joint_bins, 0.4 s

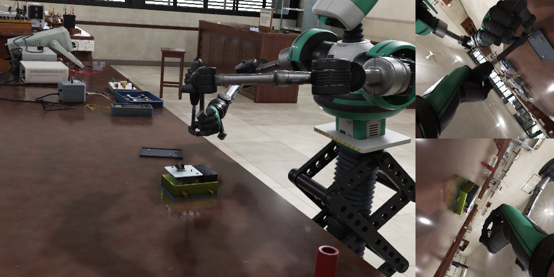R joints 57 62 -73 115 -45 -3 28, 555 -80 130, 95 21 -23, -21 98 2, 0, tips 18 40 106, 19 53 108, 7 45 64, -10 42 57, -21 41 52. L joints 102 22 -101 71 1 48 -7, 585 -133 275, 50 -86 -10, 86 49 13, 0, tips 35 -64 103, 20 -40 66, 5 -38 66, -10 -34 61, -22 -33 58. Torso joints 211. Base. Camera 1105 1400 540, -37 -89 -26, -93 36 8

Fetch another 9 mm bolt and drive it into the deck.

153 130 99 135 140 104 126 0 128 128 128 128 128 128 128 128 128 128 128 128 128 128 128 128 128 128 128 128 128 128 0 128 128 128 128 128 128 128 128 128 128 128 128 128 128 128 128 128 128 128
